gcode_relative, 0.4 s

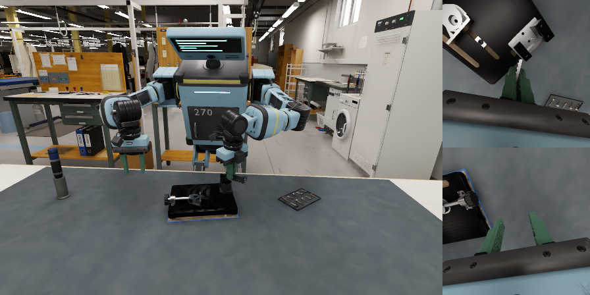R 587 -230 912, 0 0 -100, 18 -98 0, 45. L 537 108 878, -15 -2 -99, -70 70 9, 4. Base. Camera 1337 122 1271, -94 -6 -33, -7 100 1

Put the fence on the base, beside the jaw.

T2 G91 G1 X4.3 Y-84.0 Z-14.7 A-5.7 B1.8 C-25.3 S0.0
